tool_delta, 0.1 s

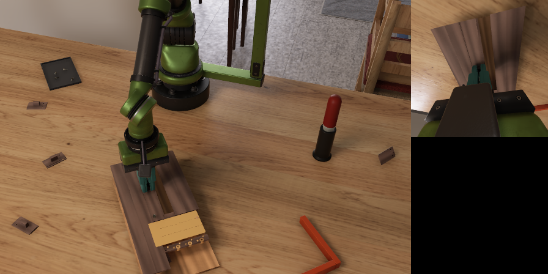R -125 791 705, 0 100 0, 94 0 33, 7. Camera 856, 0 68 74, 100 -1 0

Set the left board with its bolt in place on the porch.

R500500501500500499515
